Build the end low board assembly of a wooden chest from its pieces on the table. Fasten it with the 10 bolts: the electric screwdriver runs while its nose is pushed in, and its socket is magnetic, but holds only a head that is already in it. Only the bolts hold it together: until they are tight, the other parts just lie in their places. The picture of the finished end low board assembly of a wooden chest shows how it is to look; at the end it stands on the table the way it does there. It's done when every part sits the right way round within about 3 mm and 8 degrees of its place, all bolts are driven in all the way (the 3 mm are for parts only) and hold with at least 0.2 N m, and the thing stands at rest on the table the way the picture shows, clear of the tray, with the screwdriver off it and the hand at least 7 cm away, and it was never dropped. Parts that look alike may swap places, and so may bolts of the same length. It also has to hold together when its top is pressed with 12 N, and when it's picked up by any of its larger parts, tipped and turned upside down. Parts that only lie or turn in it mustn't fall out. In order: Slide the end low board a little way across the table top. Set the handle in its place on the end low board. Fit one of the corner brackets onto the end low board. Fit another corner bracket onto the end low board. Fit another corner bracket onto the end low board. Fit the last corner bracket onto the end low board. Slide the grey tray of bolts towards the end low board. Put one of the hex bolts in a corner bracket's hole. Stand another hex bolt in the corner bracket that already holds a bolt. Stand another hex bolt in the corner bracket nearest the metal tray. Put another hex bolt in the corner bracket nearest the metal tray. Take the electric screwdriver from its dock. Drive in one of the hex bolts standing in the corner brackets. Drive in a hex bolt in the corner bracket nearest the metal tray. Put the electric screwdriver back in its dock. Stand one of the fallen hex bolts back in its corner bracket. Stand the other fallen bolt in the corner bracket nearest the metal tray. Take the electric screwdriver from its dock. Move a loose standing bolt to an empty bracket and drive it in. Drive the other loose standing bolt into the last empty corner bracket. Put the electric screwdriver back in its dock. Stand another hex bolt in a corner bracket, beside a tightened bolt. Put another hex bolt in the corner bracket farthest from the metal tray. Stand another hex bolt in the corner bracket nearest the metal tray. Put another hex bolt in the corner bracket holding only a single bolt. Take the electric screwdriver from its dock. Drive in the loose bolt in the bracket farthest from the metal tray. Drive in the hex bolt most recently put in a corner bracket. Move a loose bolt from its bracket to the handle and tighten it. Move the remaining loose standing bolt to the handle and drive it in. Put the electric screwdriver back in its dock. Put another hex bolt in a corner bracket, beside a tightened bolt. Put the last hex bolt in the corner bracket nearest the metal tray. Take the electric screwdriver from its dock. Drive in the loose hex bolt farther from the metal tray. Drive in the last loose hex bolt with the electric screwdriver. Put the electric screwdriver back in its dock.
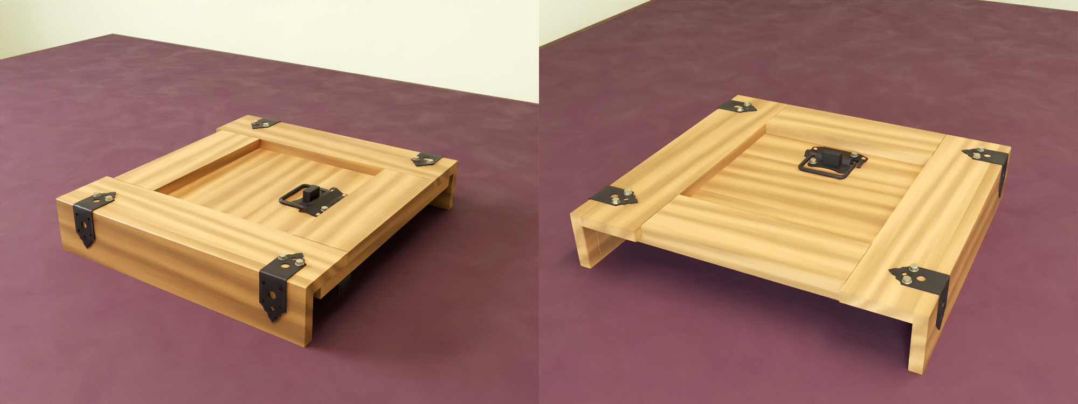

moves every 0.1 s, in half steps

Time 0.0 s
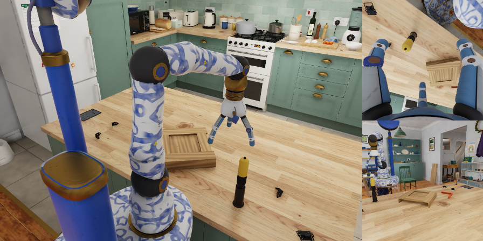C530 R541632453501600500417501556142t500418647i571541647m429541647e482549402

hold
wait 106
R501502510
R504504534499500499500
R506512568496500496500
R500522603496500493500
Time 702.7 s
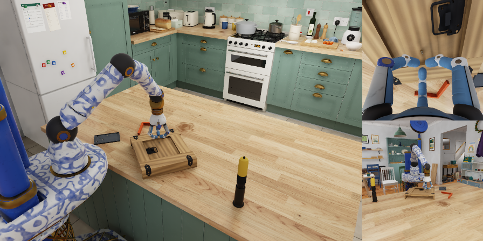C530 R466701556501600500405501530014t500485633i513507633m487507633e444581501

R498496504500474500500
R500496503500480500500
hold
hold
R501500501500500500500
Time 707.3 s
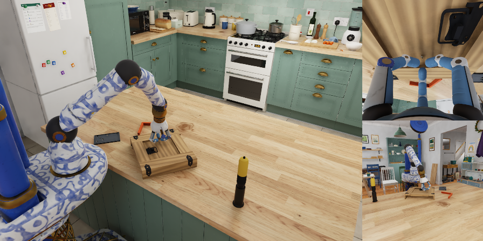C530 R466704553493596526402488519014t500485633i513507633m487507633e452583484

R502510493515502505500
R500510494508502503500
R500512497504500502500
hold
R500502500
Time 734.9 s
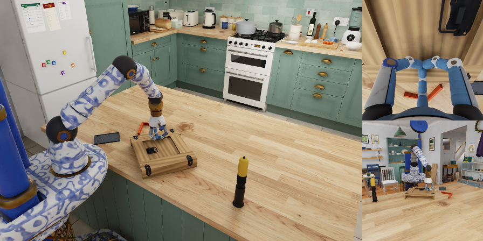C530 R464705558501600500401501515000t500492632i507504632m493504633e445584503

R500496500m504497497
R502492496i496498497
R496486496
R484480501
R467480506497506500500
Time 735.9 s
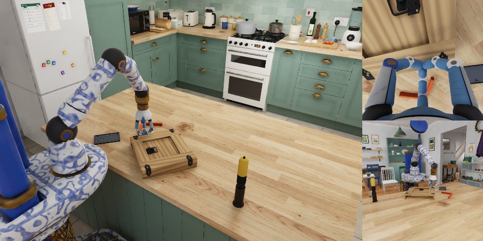C530 R444700562501599488408506540000t500493632i507504632m493504633e432578513

R436500516486528499500
R453500514489520500500m504496496
R471500507494512500500t500503498
R487500504497504500500i497498498
hold
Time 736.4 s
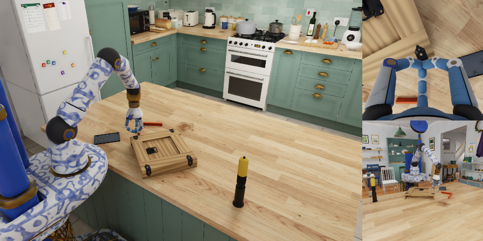C530 R433700565499598479416511553000t500492632i507504632m493504633e426580519

hold
hold
Rm505497496
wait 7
Rm505497495
hold
hold
hold
R500502494
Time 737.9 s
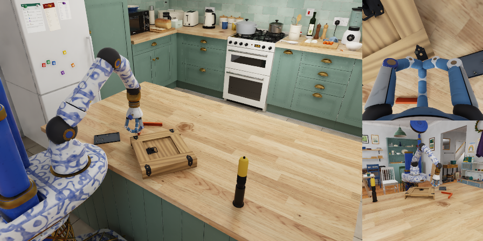C530 R433700565499598479416511553000t500493632i507504632m493504633e426580519

R499504484
R499506479
R498506477
R497508479
R498508480
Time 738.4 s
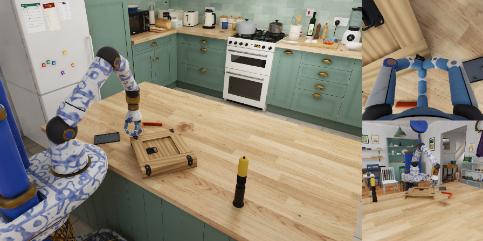C530 R433702560499598479416511553000t500493632i507504632m493504633e426578518

R501508486m506496495
R500508494
R499506499
R499502499
Ri497498499
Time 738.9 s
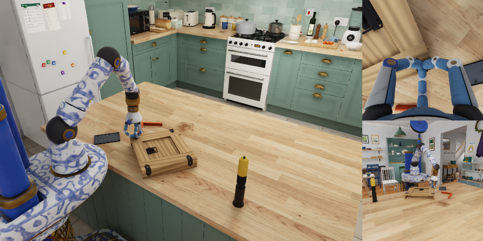C530 R432704559499598479416511553000t500493632i507504632m493504633e427578518

hold
hold
R500500500
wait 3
R500500500m506496494
hold
R500502500t500502499
hold
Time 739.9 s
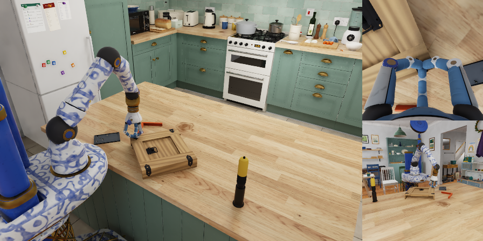C530 R432704559499598479416511553000t500492632i507504632m493503633e427579518

R501502501
hold
R500500500
Ri498498499m506497494
hold
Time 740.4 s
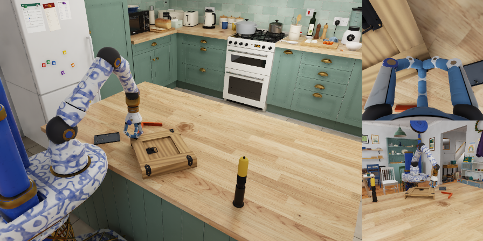C530 R432704559499598479416511553000t500492632i507504632m493503633e427579518

hold
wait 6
R501500499
hold
R501502499
R503502500
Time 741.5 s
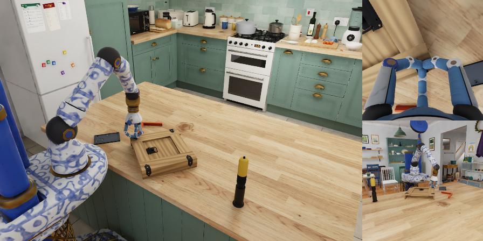C530 R433705559499598479416511553000t500492632i507504632m493504633e427579518

hold
R501500501t500501499
hold
R499502501
hold
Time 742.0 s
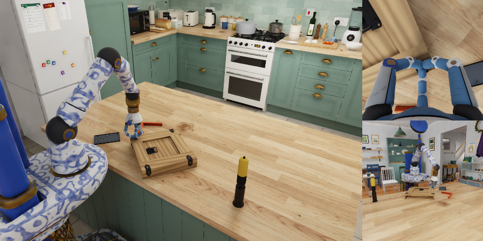C530 R432705559499598479416511553000t500492632i507504632m493503633e427579518

R500500500
hold
R501500499
hold
hold
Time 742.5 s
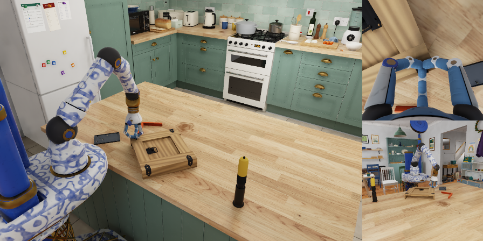C530 R433705559499598479416511553000t500492632i507504632m493503632e427579518

hold
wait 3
R501500501
hold
R501502501
Rt500501500
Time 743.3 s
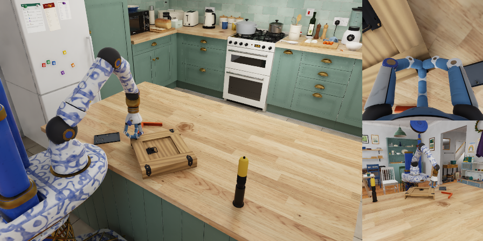C530 R433705559499598479416511553000t500492632i507504632m493503632e427579518

R500502500i498499499
hold
R500500500
R501500499
hold
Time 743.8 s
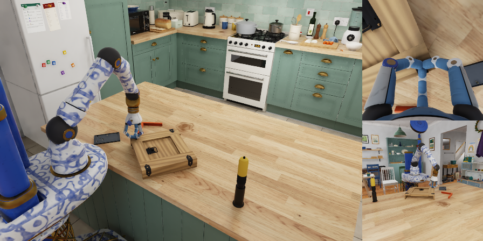C530 R433705559499598479416511553000t500492632i507504632m493504632e427579518

R503500500
hold
R501502501
hold
R500500503
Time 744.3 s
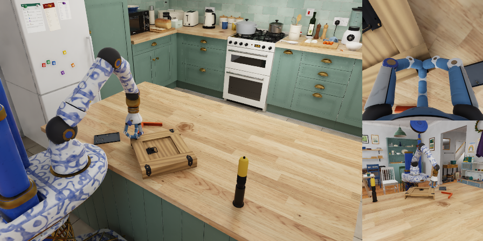C530 R433705559499598479416511553000t500492632i507504632m493504632e427580518

hold
R500500500
hold
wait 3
Ri497499499
Rm505497495
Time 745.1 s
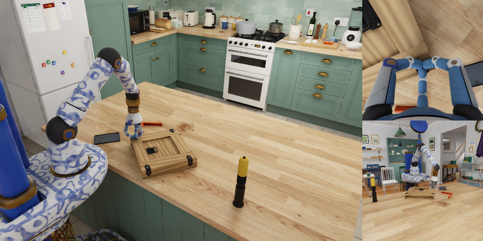C530 R433705559499598479416511553000t500492632i507504632m493504632e427579518

Ri499499500m502499498
Rt500499500i501500500m499500500
Ri501501500m499501500
Rt500498500i502501500m498501500
Rt500496500i503502500m497502500
Rt500495500i504502500m495503500
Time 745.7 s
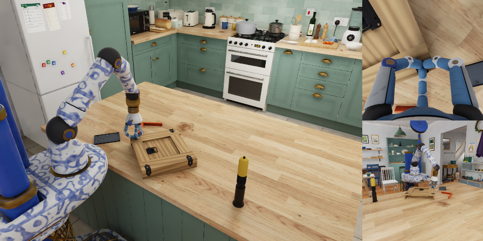C530 R433705559499598479416511553003t500491632i509505632m492505632e427579518

hold
Rt500497501i502501501
hold
hold
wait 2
R500496500
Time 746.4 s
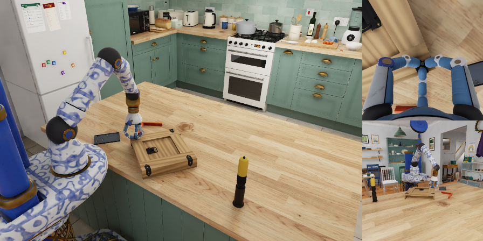C530 R433705559499598479416511553013t500486633i512507633m487507632e427579518

R501488499
R501484501503500500500
R501484504506500500500
R500484511513500499500
R502486520523500498500
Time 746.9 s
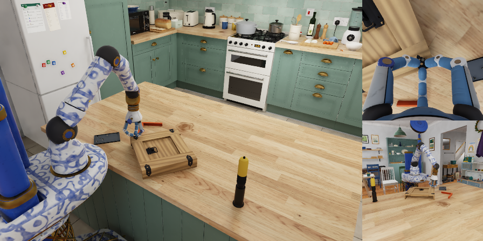C530 R433702560499598482416509553013t500486633i512507633m487507632e426576515

R502488523526500498500
R501490521523500498500
R499494514516500499500
hold
hold
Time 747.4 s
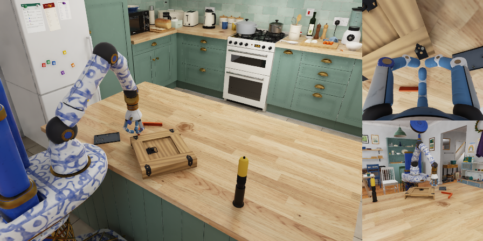C530 R433700566501600500416501554013t500486633i512507633m487507632e426573511

hold
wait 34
R500498500
R500490500
R500480500
R500478500
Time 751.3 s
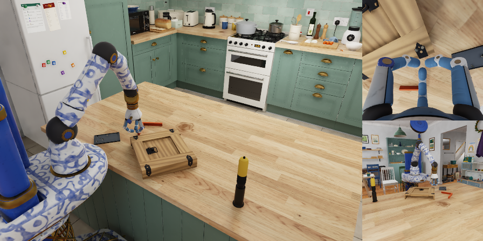C530 R433698566501600500416501554013t500486633i512507633m487507632e425572510

R500480500
R501488501
R500494500
hold
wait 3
Rt500494505i505503505m496503505
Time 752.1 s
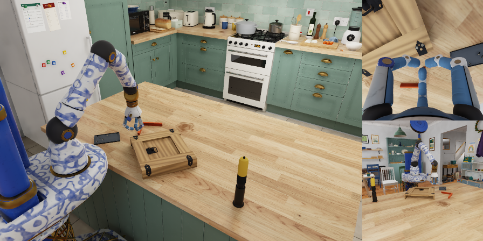C530 R433695566501600500416501554013t500486633i512507633m487507632e425570509

Rt500477513i521512514m480512514
Rt500454516i537522516m463521516
Rt500444509i548528510m452527510
Ri541524501m459524501
Rt500475497m474515497
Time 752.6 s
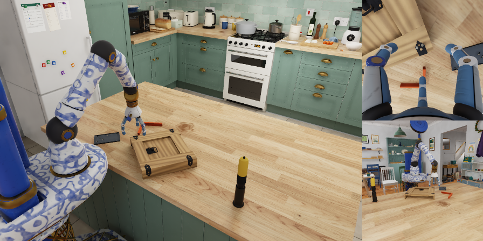C530 R433695566501600500416501554123t500429649i560535650m441534649e425570509

Rt500489498
hold
hold
hold
B500496500
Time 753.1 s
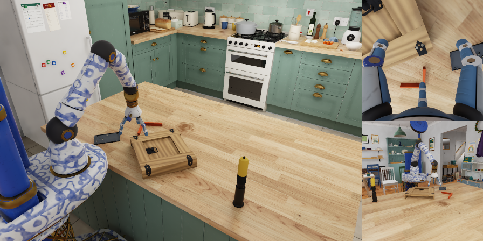C530 R433695566501600500416501554142t500418647i570541647m429541647e425570509

B500486500
B500473500
B500462500
B500455500
B500451500
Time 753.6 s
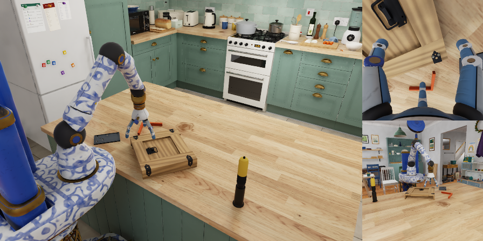C530 R446695557501600500416501554142t500418647i570541647m429541647e437570500

B500451500
B500457500
B500466500
R499500501 B500478500
hold
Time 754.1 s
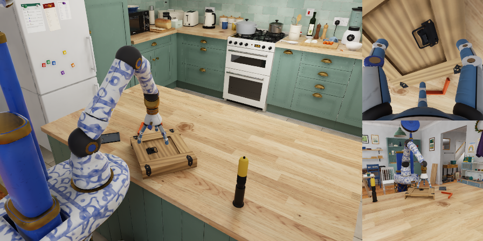C530 R461695545501600500416500554142t500418647i570541647m429541647e453570488

hold
hold
hold
hold
hold
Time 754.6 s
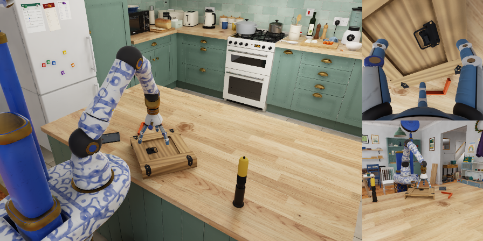C530 R462695545501600500416501554142t500418647i570541647m429541647e454570488

hold
hold
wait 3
Rt500501500
R507494493500506500500t500503501i497498502m504498502
R518484484500516500500t500508502i491495503m510495503
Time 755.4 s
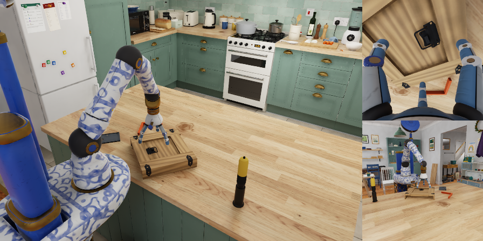C530 R463694544501600500418501557142t500419647i569540648m431540647e454570487

R531474471500526500500t500517504i478487506m522487506
R541464462500536500500t500529505i462478504m538478504
R553456454500546500500t500527503i464479501m535479501
R559450445499552501500t500527499i465479494m535479494
R562446440499556501500t500515496i483490493m517490493
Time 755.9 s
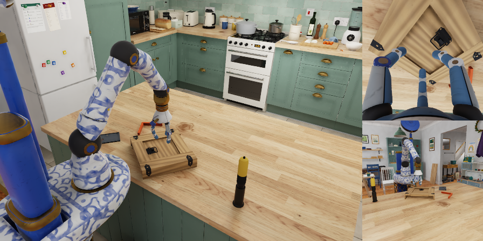C530 R475684535501600500442500581059t500453652i528516651m472516651e452564478

R563446439500558500500t500499495i513508496m487508496
R562446440500558500500t500489496i524514498m476514498
R562446440499558501500t500488498i523513500m478513500
R563444439499558501500t500510499i498499499m502499499
R566444439497558500500t500505500i499500500m501500500
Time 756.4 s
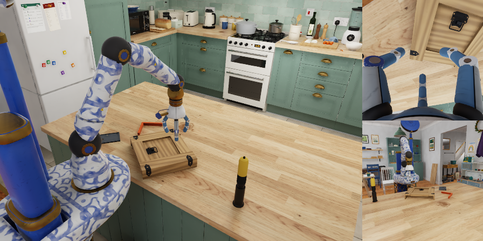C530 R496668518500600500498500600074t500455647i539522647m461522647e448558467

R566444439499558499500t500494500i506503500m494504500
R564446443500558500500i509505500m491505500
R563444441500558500500t500497499i503501499m497501499
R562442440497558500500t500499499i502501499m498501499
R560446441497556500500t500495500i506503500m494503500
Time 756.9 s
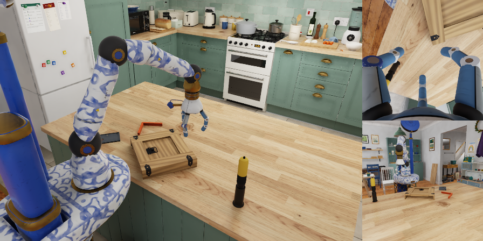C530 R515653501500600499550501587086t500448646i544525647m456525646e447556461

R561456446500554500500t500496500i501501500m499501500
R566468444500542500500t500496500i504502500m496502500
R567478440500524500500t500498500i503502500m497502500
R569488436499512499500
R575496433
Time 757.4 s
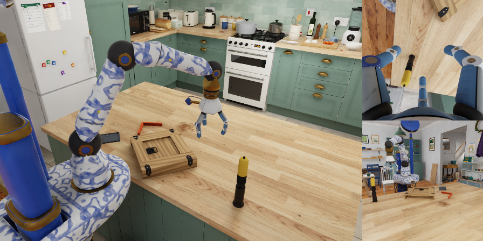C530 R533646485500600499572501569099t500443647i550529647m450529647e455559459

R577502431t500499500
R579504429500500500500
R576502429
R576502432
R575502433
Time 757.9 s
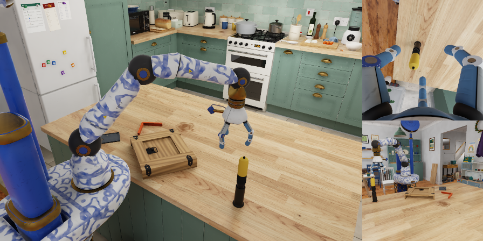C530 R554646466499600500572501569100t500442647i550529647m450529647e470570455

R573504435
R561504446
R547502456
R528500474
hold
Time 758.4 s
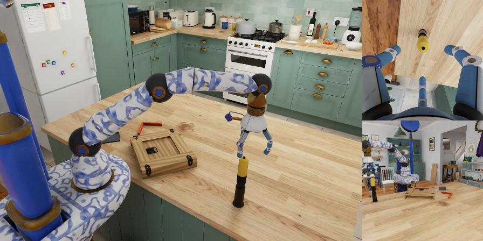C530 R566647455499600500572501569100t500442647i550529647m450529647e483583450

hold
hold
hold
hold
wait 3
R499504501
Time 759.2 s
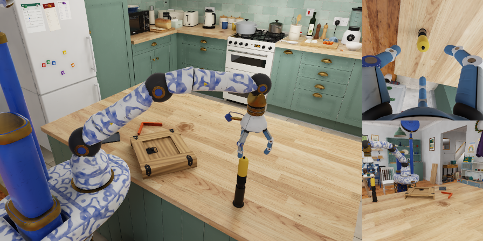C530 R567647455500600499572501569100t500442647i550529647m450529647e483583450

R493522507
R488542511
R488552511
R491556508
R497556506
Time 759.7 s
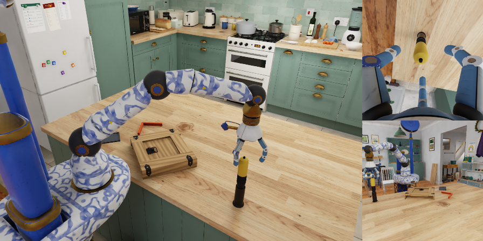C530 R564659457500600499572501569100t500442647i550529647m450529647e482581451

R500558503
R499558501
R500552500
R500544500
R499536499
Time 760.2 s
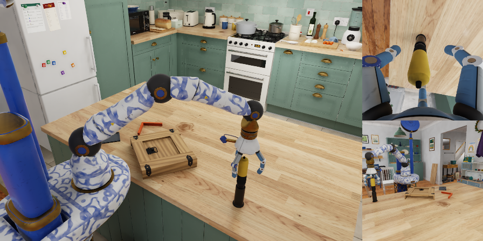C530 R564673457499600499572501569100t500442647i550529647m450529647e484584451

R499530499
R499524499
R500514500
hold
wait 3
R500500500
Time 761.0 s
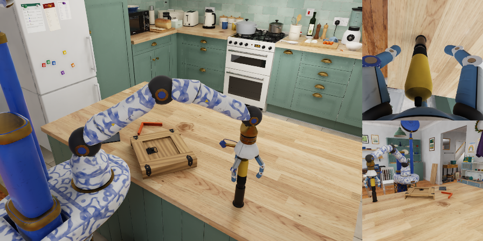C530 R564677457500600499572501569100t500442647i550529647m450529647e485585452

R499504499
R499508499
R500508500
R500508500
R500508500
